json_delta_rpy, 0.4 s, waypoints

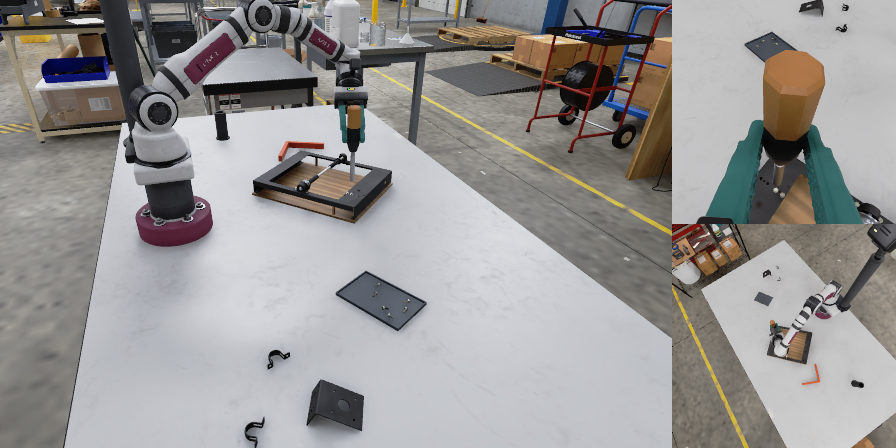R 432 -47 198, -22 -80 -56, -96 27 0, 30. Camera 53 -998 575, 29 81 -52, 94 -33 1

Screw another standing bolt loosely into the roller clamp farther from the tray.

{"arm": {"position": {"x": -0.1, "y": 0.1, "z": -7.0}, "rotation": {"roll": -0.1, "pitch": 0.0, "yaw": 0.1}, "grip": 0.00}}
